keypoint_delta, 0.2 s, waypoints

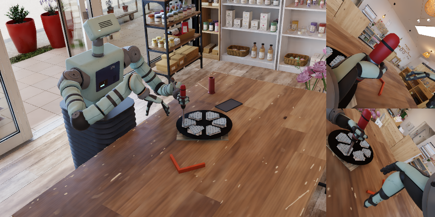R -82 791 1396, 1 100 0, 100 -1 -3, 81, tips 13 -11 103, 18 87 105, 3 89 105. L 24 812 1522, -45 -1 -89, -89 -9 45, 0, tips 29 -53 87, 17 -30 58, 5 -30 57. Base. Camera 1007, -3 48 88, 100 7 0

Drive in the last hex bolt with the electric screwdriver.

R500500500t500500500i500501499m500500500 L500499500500502499500502499t499498499i501492489m500492490 B500500500
